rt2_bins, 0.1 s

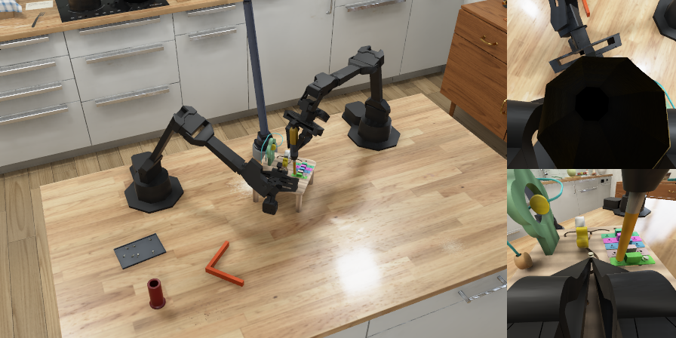R 264 -42 112, -68 61 -40, 67 74 -1, 2. L 283 -15 232, 13 -41 -91, -94 -35 2, 28. Camera 1589 -671 1310, -73 28 -63, 37 93 -1

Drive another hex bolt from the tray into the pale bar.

0 128 128 128 128 128 128 255 128 128 128 128 128 128 168
